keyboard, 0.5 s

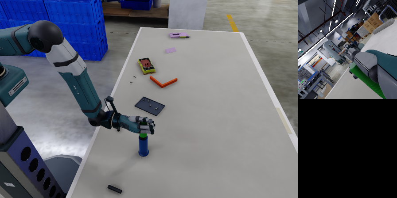R 19 594 560, 91 0 41, 41 0 -91, 0, tips 63 97 79, 22 60 91, 5 61 96. Base. Camera 1551, 0 66 75, 100 0 0

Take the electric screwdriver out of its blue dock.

> d6 s1 thumb 4 -2 0 index 0 -3 -5 middle 0 -5 -8
